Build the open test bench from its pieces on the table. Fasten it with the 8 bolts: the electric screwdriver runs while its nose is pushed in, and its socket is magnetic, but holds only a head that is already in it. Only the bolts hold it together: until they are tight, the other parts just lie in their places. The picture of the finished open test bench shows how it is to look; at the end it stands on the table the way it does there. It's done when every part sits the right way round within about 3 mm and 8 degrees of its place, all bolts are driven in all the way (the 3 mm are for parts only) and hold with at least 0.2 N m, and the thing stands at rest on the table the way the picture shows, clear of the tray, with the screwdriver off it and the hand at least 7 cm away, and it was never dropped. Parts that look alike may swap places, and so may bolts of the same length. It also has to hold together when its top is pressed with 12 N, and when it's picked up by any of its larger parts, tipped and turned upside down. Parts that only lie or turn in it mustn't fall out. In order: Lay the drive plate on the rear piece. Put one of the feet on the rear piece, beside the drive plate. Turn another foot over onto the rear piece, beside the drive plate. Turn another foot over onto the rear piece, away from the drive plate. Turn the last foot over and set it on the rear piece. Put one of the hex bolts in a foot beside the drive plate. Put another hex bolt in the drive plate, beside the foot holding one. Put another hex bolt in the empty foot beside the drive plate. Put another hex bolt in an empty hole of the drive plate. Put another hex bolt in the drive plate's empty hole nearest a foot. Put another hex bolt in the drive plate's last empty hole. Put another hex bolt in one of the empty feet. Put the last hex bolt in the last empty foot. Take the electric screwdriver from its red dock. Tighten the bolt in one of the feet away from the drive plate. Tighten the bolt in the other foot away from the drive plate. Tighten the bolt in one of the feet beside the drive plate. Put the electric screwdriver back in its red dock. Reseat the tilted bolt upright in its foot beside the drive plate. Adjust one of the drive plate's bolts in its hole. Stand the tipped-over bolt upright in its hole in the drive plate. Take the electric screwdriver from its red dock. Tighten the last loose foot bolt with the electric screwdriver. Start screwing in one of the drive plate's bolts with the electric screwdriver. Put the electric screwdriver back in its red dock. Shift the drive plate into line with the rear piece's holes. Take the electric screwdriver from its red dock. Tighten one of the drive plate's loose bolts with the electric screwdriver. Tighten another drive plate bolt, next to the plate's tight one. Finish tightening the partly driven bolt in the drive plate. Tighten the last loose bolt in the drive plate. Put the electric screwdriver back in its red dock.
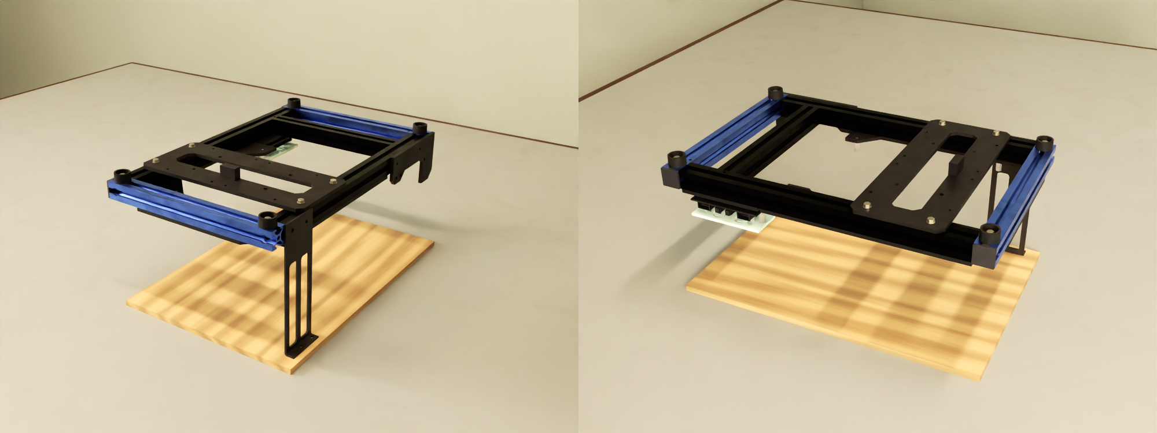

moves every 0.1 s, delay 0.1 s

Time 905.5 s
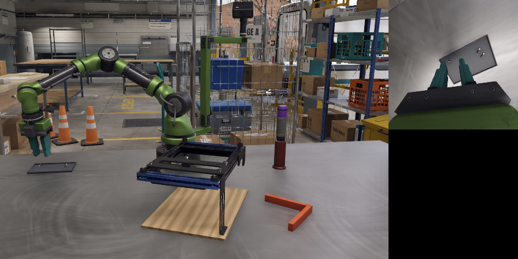C513 R366597568505598520599498486030e422513601

R496508505502499501500e496508504
R499507502
hold
R500501500
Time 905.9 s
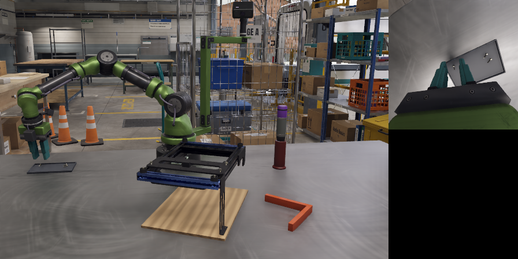C513 R364600570503597522599500488030e420517602

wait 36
R500500500500500500483
R500501500
R500503500
R500504501
R500505501500499500500
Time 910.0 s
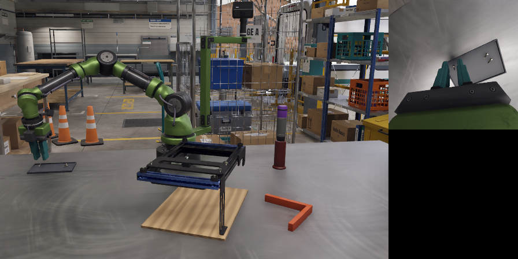C513 R364601570503597522599500487015e420517602

R499506501
R499506500
R500506499
R501506500
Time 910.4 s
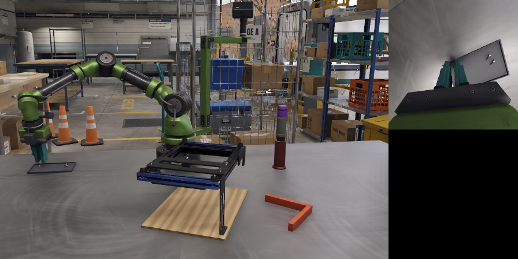C513 R364603570503597522599500488013e419518602

R501505501
R500503501
hold
R501501500
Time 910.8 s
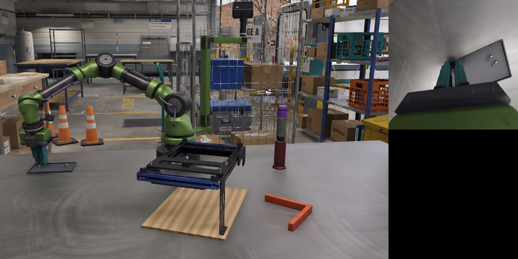C513 R364605570503597522599500488013e419519603

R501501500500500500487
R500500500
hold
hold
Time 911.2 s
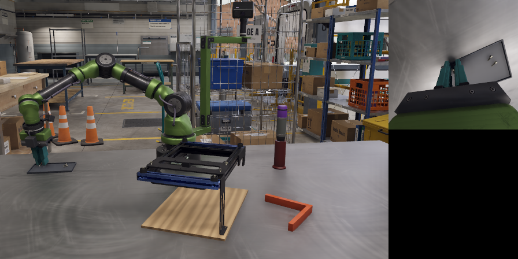C513 R365606570503597523599500488013e419519603

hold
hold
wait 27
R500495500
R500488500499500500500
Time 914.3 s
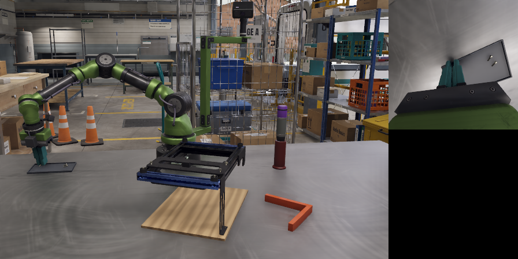C513 R365605570503597523599500488006e419519603

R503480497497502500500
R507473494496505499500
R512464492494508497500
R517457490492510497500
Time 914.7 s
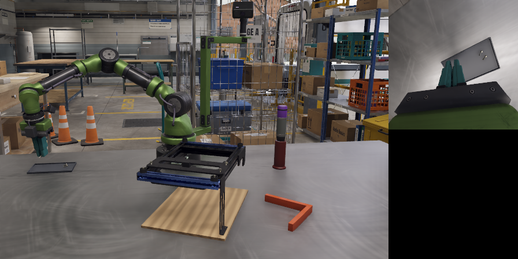C513 R367595569505598518599498483007e422515604

R522455488492510496500
R524456487492509496500
R526458486492508495500
R527459485492508495500
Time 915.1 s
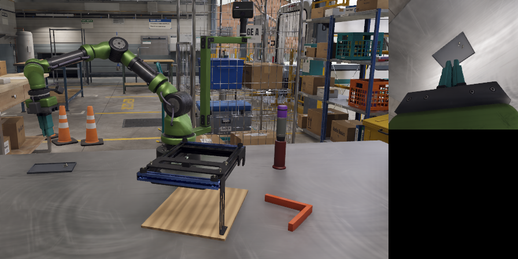C513 R377575563511599504595490470006e430505607

R529459483493508495500
R531459482494507494500
R534461483495506494500e519485503
R536463484495505494500
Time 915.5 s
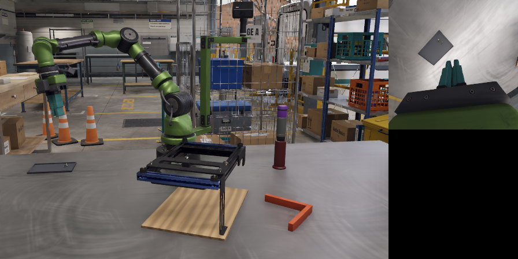C513 R390557556519598492590480461006e439496609

R537466484495505493500
R539468482496505492500
R541471481497504492500
R542474482498504492500
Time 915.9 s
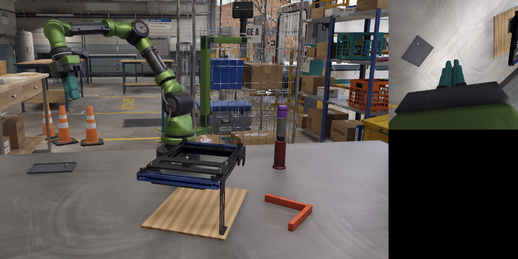C513 R407542549528595484584468456006e448490610

R544477481499504491500
R545478480500504491500
R546480479500504490500
R547483479501504489500
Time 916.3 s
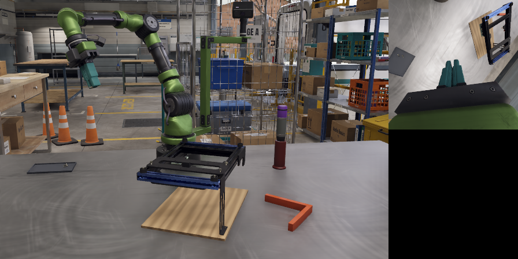C513 R427532540538590481576457451006e458484608

R548485479502504488500e517491489
R547488478503504488500
R546492477504504487500
R546495477504505486500
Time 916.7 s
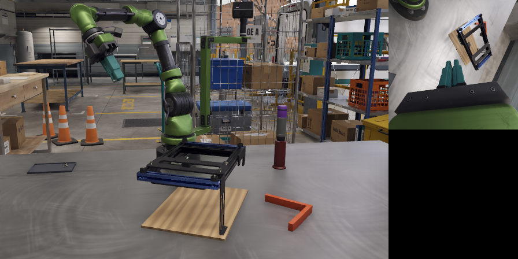C513 R448526531553583482564447444006e465480603

R545499476505506485500
R543502475506506484500
R539504475506506485500
R534506475507507485500
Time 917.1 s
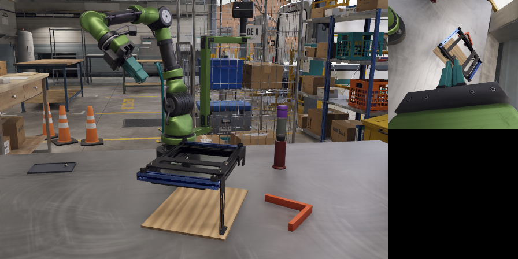C513 R468526520569570484546440435006e471478595

R528507476507508485500
R524508478507508486500
R520510479507508486500
R518510479507509486500
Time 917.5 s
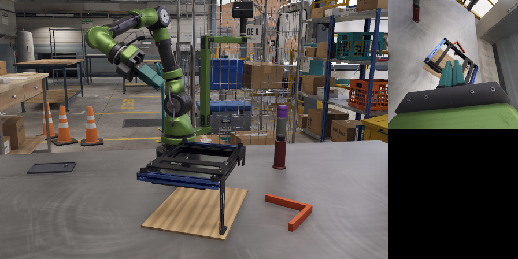C513 R481529510581555482524440424006e469478588

R516511479507509486500
R515513478507509486500
R512513478507510486500
R507513479507510487500
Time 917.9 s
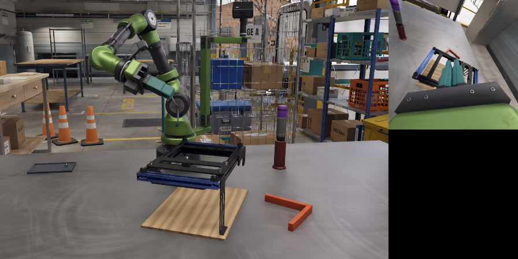C513 R489534501589539477501447415006e459481584

R503514480506510487500
R502514482506511487500
R499514483507511488500
R496515484507511488500e485511489
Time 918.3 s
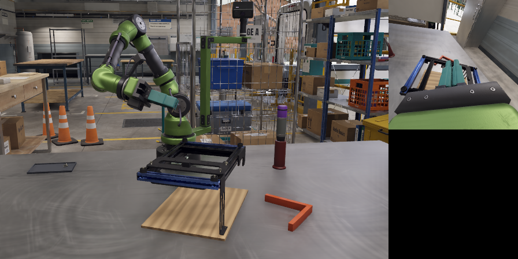C513 R491539492591523466478458412006e450486579

R496516485506511487500
R495518485506511487500
R493518486506511488500
R490519488506512488500
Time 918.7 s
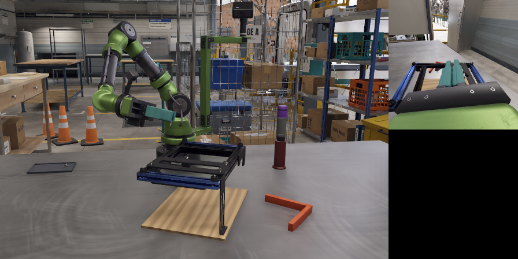C513 R489547485588509453456474414006e442492574

R488520490506512488500
R487522491506512489500
R488521493506511490500e479522501
R490518496505509492500
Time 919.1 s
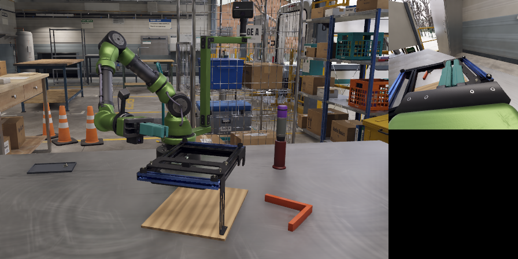C513 R484556481579499438438491422006e433501571

R492514497503507494500
R494512497502504496500
R497509498
R499507499500501500500
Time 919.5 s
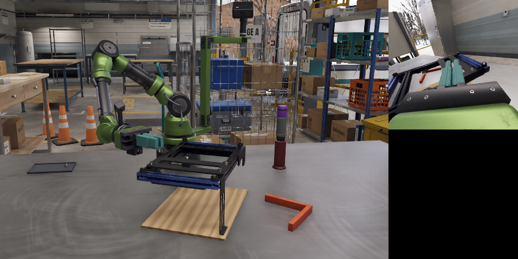C513 R481562479573496431431500427006e427508572

hold
hold
hold
hold
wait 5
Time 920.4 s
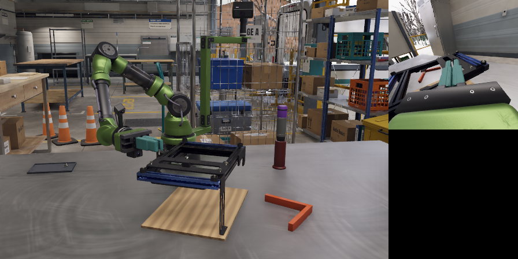C513 R480563479572496431431500428006e426510571

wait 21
R500501500
R500503500
R501504500
R501503500
R501503500
